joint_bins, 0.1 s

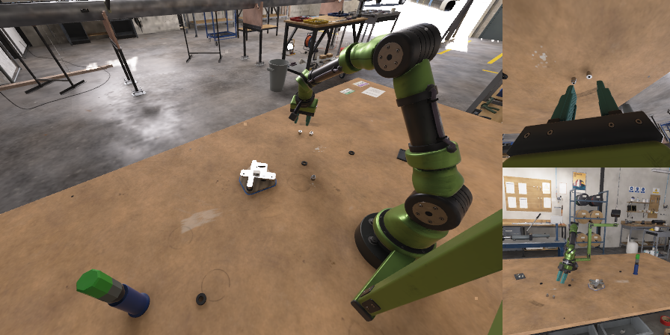R joints -1 34 -15 90 -29 48 48, 504 -163 114, 20 -37 -91, 87 49 0, 40. Camera 46 452 550, 57 -42 -70, -59 -80 0

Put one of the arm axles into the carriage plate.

126 142 122 117 128 127 142 96
